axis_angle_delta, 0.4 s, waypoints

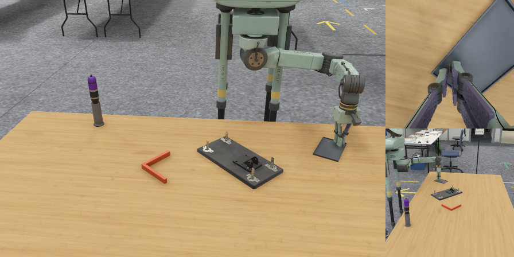R 552 351 21, 0 0 -100, 25 -97 0, 6. Base. Camera 1839 -107 788, -86 -9 -50, -10 99 -1

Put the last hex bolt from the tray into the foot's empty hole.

position: -0.1 0.0 1.5; rotation: -0.65 0.40 0.64 0.1; gripper: 0.0
base: 0.0 0.0 0.0
